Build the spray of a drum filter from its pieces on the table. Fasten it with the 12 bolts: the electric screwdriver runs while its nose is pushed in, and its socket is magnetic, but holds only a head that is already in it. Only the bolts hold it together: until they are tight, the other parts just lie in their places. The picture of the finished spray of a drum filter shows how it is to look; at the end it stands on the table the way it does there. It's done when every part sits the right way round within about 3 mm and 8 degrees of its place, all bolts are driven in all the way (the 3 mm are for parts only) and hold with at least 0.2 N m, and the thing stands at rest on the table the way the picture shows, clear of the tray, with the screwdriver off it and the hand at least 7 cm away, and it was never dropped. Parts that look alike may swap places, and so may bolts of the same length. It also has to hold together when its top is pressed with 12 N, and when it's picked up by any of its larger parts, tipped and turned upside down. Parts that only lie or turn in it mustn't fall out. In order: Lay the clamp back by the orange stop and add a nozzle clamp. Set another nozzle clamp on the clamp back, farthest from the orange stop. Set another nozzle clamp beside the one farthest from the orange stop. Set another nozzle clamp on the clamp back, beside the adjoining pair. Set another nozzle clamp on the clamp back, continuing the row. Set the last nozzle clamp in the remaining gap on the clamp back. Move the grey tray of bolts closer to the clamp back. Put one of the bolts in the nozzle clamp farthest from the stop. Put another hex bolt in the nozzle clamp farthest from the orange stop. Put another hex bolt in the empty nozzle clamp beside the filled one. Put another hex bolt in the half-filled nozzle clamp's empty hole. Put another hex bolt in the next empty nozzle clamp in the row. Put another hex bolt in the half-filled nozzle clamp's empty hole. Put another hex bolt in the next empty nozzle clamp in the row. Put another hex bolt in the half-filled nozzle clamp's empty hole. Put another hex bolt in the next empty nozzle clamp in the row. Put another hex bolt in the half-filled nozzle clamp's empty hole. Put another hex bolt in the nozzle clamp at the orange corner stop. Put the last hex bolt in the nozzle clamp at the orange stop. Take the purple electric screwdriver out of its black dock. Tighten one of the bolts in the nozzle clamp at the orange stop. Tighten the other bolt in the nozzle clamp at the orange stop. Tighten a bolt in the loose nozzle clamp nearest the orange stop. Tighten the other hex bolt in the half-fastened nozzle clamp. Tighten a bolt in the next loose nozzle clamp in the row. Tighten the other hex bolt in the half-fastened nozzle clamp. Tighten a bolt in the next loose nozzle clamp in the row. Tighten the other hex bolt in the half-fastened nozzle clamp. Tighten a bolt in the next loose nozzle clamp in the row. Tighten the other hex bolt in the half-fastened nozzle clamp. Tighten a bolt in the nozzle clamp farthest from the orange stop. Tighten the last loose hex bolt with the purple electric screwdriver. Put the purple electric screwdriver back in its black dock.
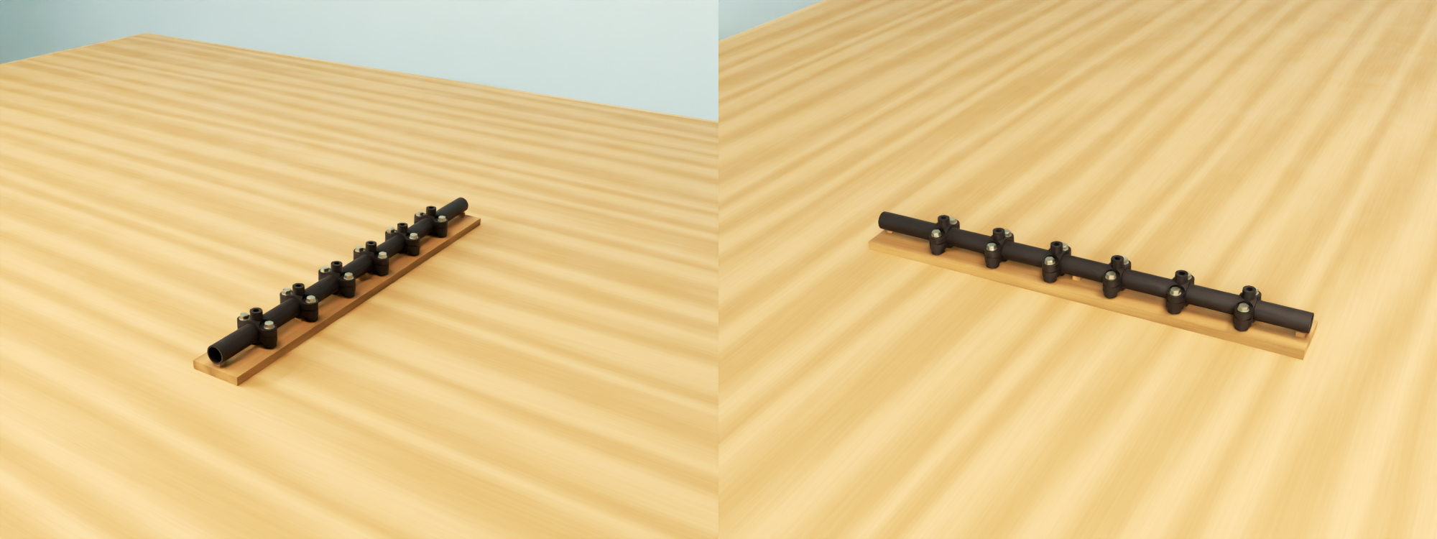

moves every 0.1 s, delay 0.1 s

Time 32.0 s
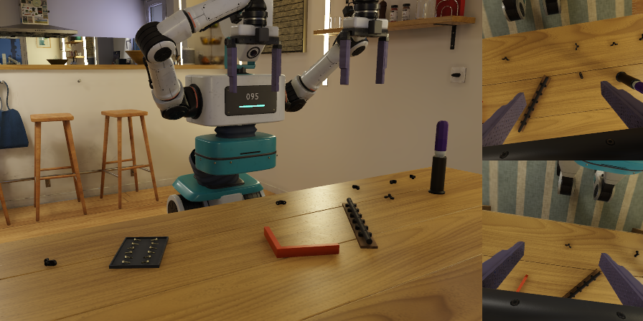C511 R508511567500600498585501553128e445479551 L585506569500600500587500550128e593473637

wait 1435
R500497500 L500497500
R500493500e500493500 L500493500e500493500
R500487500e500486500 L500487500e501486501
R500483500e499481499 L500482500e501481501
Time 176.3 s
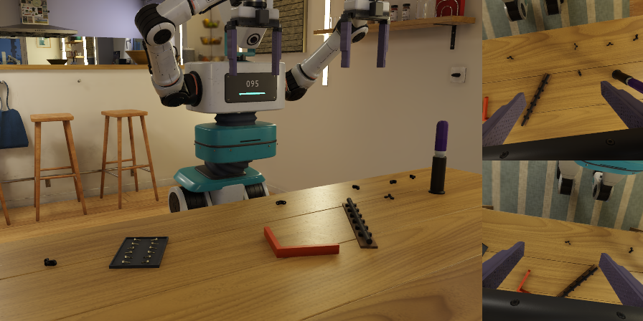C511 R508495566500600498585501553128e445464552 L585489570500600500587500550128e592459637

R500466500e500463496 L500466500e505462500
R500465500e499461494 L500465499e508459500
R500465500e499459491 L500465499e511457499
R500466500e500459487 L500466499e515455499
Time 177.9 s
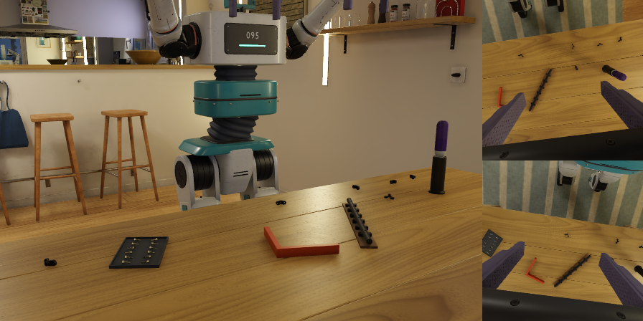C511 R508462567500600498585501553128e445430552 L585457569500600500586500550128e593424637

R500499500
R499499500 L499499499 B500500496
R496500499500501500500 L497500496500501500500 B500500487
R491500498500503500500 L492500491500503500500 B500500475
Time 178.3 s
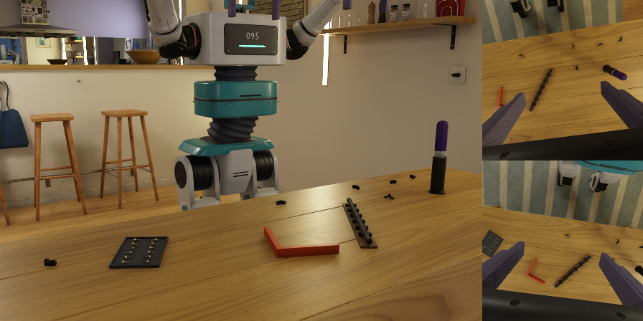C511 R504462566500600498587501549128e442430552 L582457566500600500588500547128e591424634

R486500497500504500500e486499500 L486499486500504500500 B500500463
R483499497500505500500 L482499485500505500500 B500500451
R483499499500505500500 L482500486500505499500 B500500442
R485500500500504500500e484499504 L484500488500504499500 B500500435
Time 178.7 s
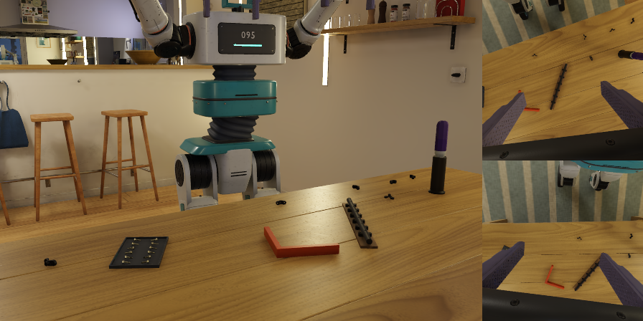C511 R486462565500600498595501531128e421430561 L562457550500600500596500528128e580424615

R488500500500504500500 L486500490500504500500 B500500430
R491499501500503500500 L488500494499503500500 B500500427
R493499502500502500500 L492500496499502500500e491497499 B500500426
L496499498 B500500428
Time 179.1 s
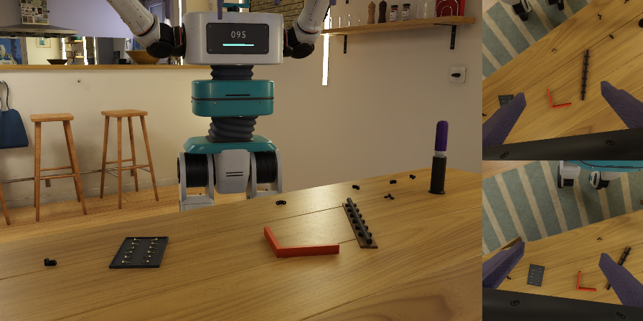C511 R458462570499600498600501501128e397430582 L526457533501600500600499499128e561424594

R500500500 L500499500 B500500431
R503500499500499500500 L504500501500499500500 B500500437
R506500498500498500500 L509500502500498500500 B500500445
R509500496500497500500 L513500503500497500500 B500500455
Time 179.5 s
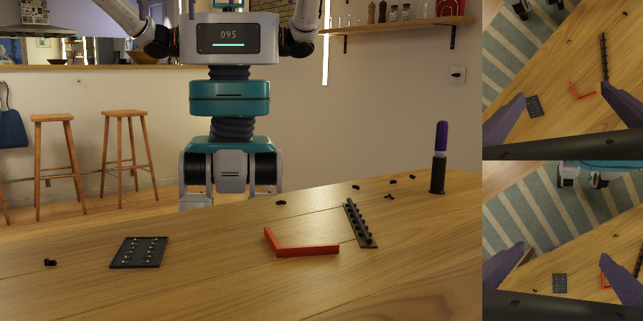C511 R444462577499600498599500485128e385430601 L505457529501600500598499482128e549424582

R512499494500496501500 L517499503500496501500 B500500465
R514499493500496501500 L520500502500496501500 B500500477
R515500493500495500500 L523500502500496500500 B500500490
R515501493500495500500 L523500503500495500500 B507500498
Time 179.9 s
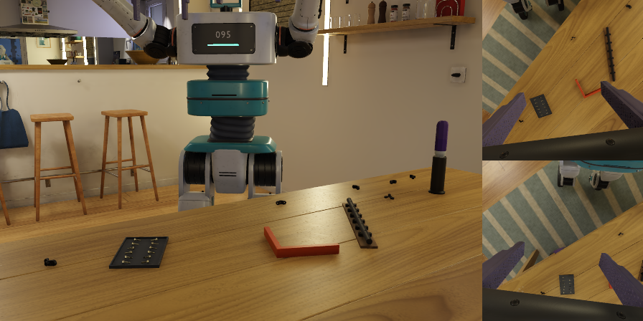C511 R445462577499600498599501485128e386429605 L505457529501600500598499482128e553423578

R513500493500496500500 L520500503500495500500 B520500501
R508500493500497500500 L512501499 B535500501
R502502494 L504502496501499500500 B547500500
Re501504496 L501502498e502503497 B553500500
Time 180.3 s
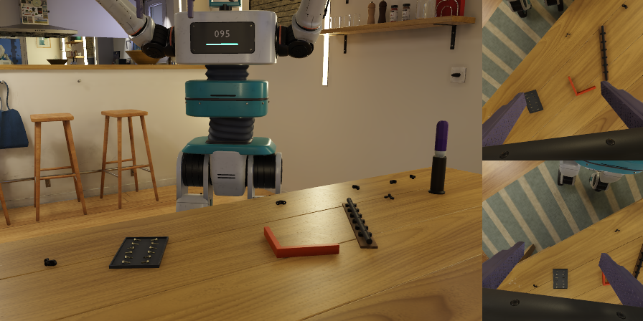C511 R447462561499600498599501490128e388428589 L510456516500600499599500487128e557423565

R500500499 B553500500
B547500500
L500499501 B535500500
B519500500
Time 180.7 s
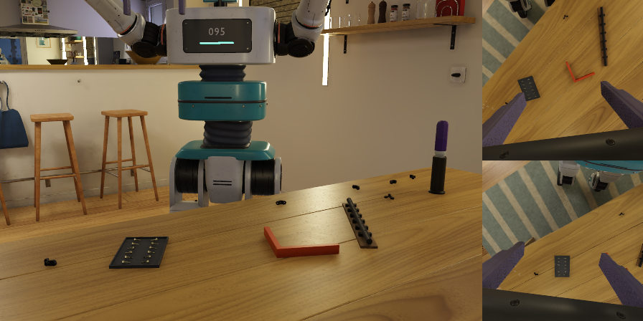C511 R444462538499600499599501490128e385429567 L507457493500600500599500487128e555424544

B505500502
R503499503500499500500 L504497505499499500500 B500500510
R507499499500497500500 L511498504500497500500 B500500523
R513501493500496500500 L519501502500496500500 B503500536
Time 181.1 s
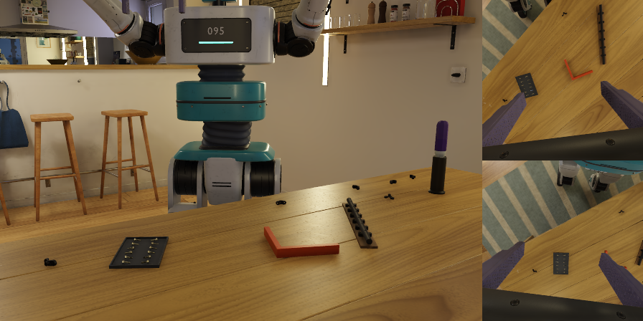C511 R450462536499600499600501497128e388429561 L516456496501600500600499494128e559424545

R516501492500495500500 L523502503500495500500 B505500547
R516500495500495500500 L523500507500495501500 B507500556
R514500497500496500500 L519499509500496500500 B508500564
R513500498500496500500 L516499508501496500500 B508501570
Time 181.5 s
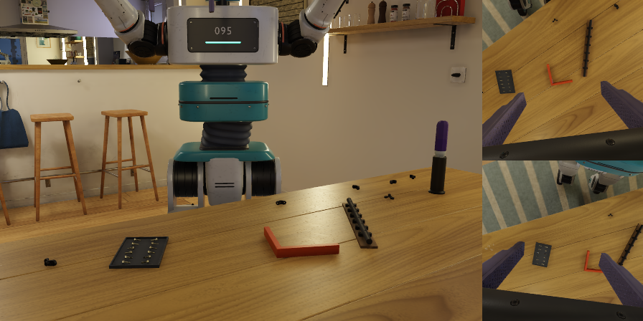C511 R470462528500600499598501519128e406429541 L543456503500600499599500516128e580424560

R511500498500497500500 L513500506501497500500e509498508 B508501573
R508500500499498500500 L509500505500498500500 B508501574
R503500501 L504500504 B507500573
L499500501 B507500570
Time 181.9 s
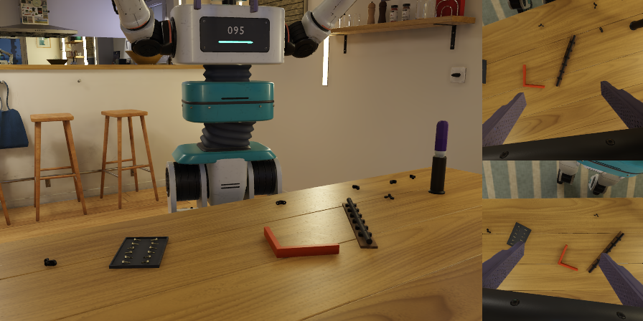C511 R495462523500600498590501544128e430429521 L573457519500600500591500541128e594424583

R497500499 L496499498 B507500564
R494500499500502500500 L495500494500502500500 B506501556
R491500498500503500500 L492500491500503500500 B505501547
R488499498500503500500 L489500488500504500500 B503500536
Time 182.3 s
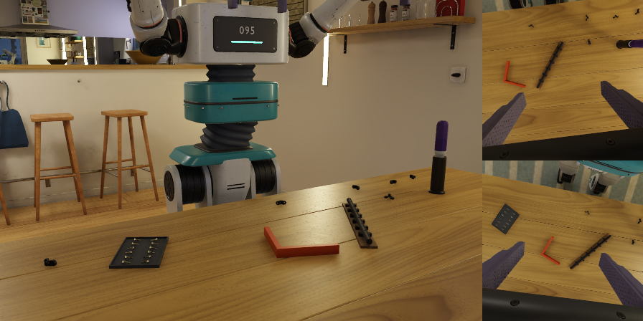C511 R511462523500600498582501557128e447429510 L588456530500600500584500555128e598424598

R485500496500504500500e485499500 L487500485500504500500 B502500524
R483500495500505500500 L484500482501505499500 B501500512
R484500496501505500500 L485499482500505499500
R486500496501505500500 L487500485500504500500
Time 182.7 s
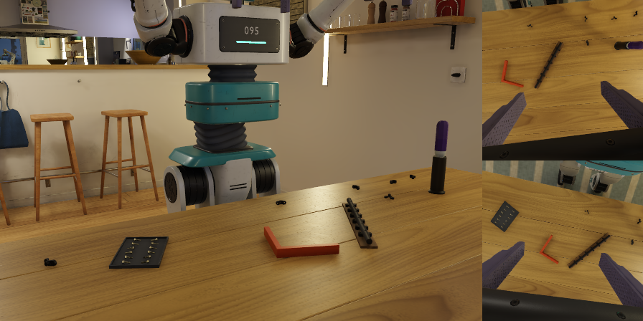C511 R507462522500600499584501555128e445429507 L585456526500600500585500552128e593424595

R490500498500503500500 L491500490500503500500
L496500495
R499500500
R500500500
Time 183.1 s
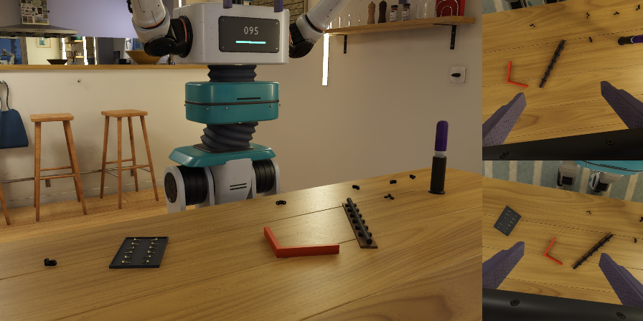C511 R505462522500600498585501553128e443430506 L583456524501600500586499550128e590424592

hold
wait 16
R500500500500500500460 L500500500500500500460
R497503498500501500460 L499505499500501500460
R493508496500502500460e488500500 L498511499500502500460e504501504
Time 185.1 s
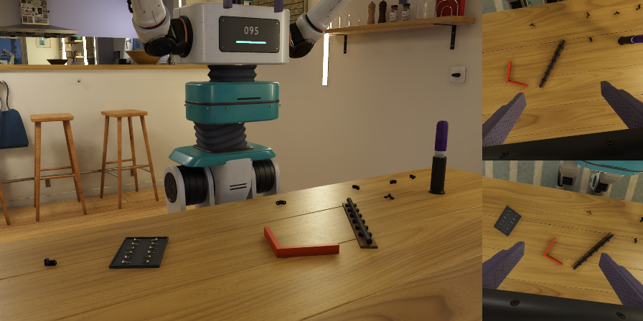C511 R505462522500600498585501553128e442430506 L583457524501600500586499550128e591424592

R485516491500504500500e475499502 L498523498500503500500e508502507
R477524486500506500460e463499505 L497535497500505500460
R472530482500508500460e457504504 L495546495500507500460
R469534480500509500460 L495551494500508500460
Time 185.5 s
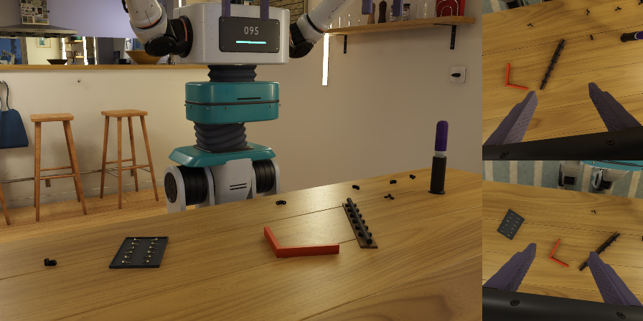C511 R496473516500600498589501545088e427430508 L581472523501600500590499543083e596428594

R467535479500509500460 L495552494500508501460
R466536478500509500460e462527500 L495553494500508501465e512519498
R466536478500509500469 L494553495500508500500
R466535479500509500500 L494553496499508500500
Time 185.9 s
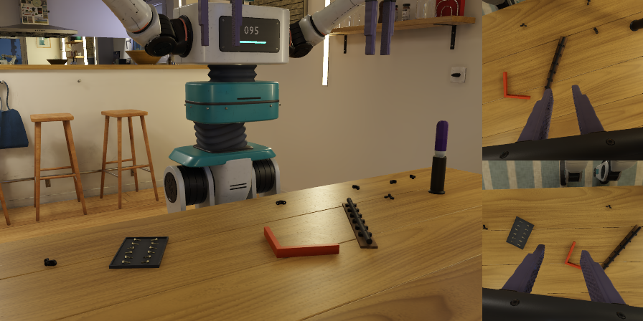C511 R483487508500600498594501534048e410442507 L579493521501600500594499533026e602436592

R467536479500509501500 L494552496499508500500
R467537478500509501500 L495552496500508500500
R467537478500509500500 L495552495500508500500
R466536478499510500500e471524515 L495552495500508501500
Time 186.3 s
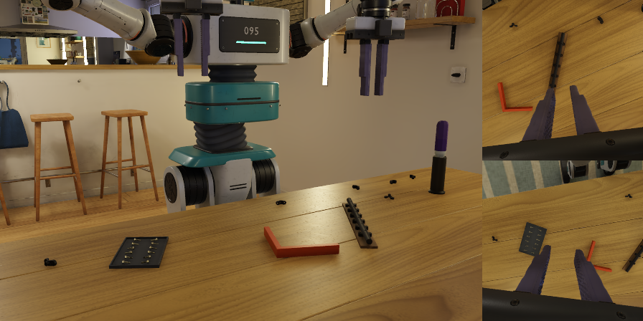C511 R468503498500600499598500520041e396456511 L576517519501600500598499521026e605447589

R466535478499509501500 L495552495500508501500
R467536479500509501500 L495553496499508500500
R467537479500509500500 L494553495499508500500
R467536478499509500500 L494552494499509500500
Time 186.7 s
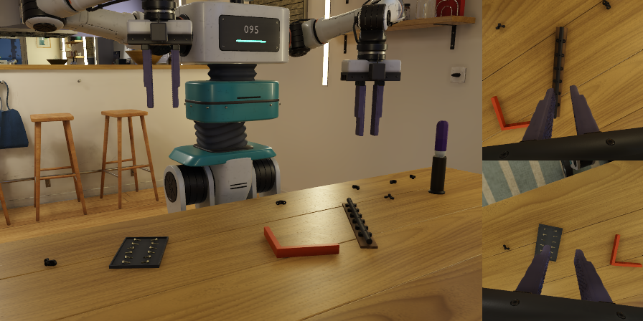C511 R453520489499600499600501506041e385466519 L574540517500600500600500508026e605458584

R467536478499509501500 L495552495499508500500
R467536479499509501500 L495552495500508500500
R467536479499510500500 L496548496500507500500
R467536479500510500500 L496543496499506500500
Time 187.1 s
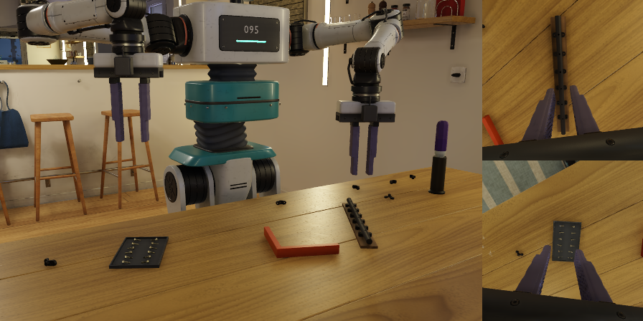C511 R437538479499600499599501489041e380472525 L571566515500600501600500494026e602472578

R467536480499509500500 L498536498499505500500
R467536480499509500500 L500529500499504500500
R467535479499509500500 L500520499e496508496
R468536479499509500500 L499512499
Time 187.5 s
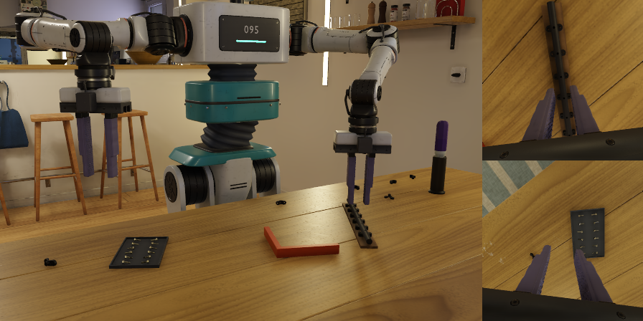C511 R422554470499600499597501476041e378474528 L570579514500600500599500489026e599479576

R469537479499509500500 L500505499
R471537480499509500500e508495488
R476537483499509501500 L501501500
R481536487499508501500 L500501500
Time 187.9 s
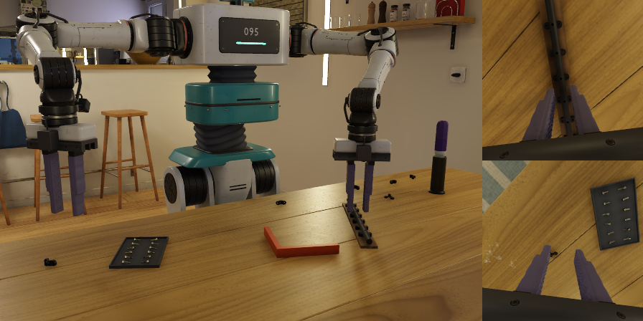C511 R410569462499600499593501464041e382474523 L570580514500600499599500489026e599479576

R488532493499506500500
R495526496499504500500
R499520498
R500513499
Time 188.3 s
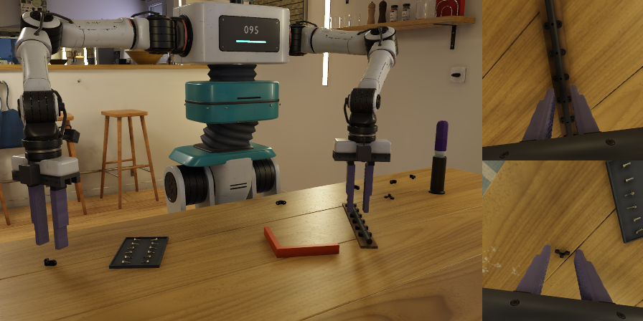C511 R406583460499600499590501456041e386476518 L570581514500600499599500489026e599479576

R500506500
hold
hold
R500500500
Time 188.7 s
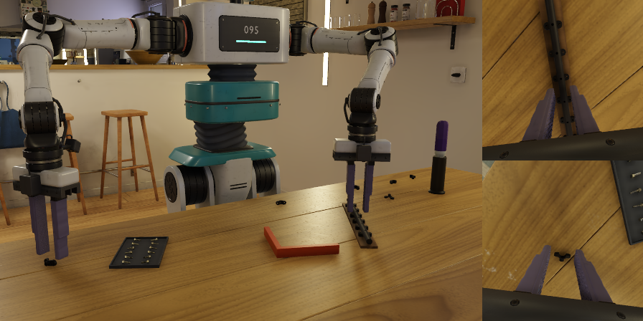C511 R406585460499600499590501456041e386476518 L570581514500600499599500489026e599479576

hold
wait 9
R500502500 L500503500
R501505500 L500507500500501499500
R501508501501501499500 L499511500
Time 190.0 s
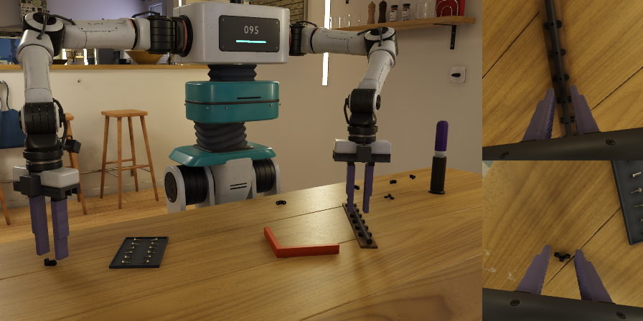C511 R406586460499600499590501456041e387476517 L570582514500600500599500488026e598480576

R500509501 L500512500
R500507500500500500500 L500509500
R501504500 L500505500
hold
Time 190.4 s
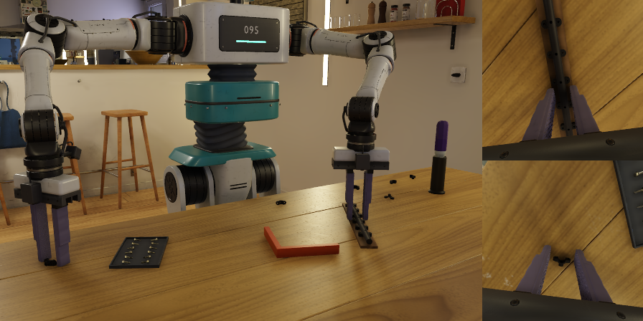C511 R406589460499600500590500456041e388477516 L570586514501600500599499488026e597482575

hold
R500500500500500500460 L500500500500500500474
hold
hold
hold
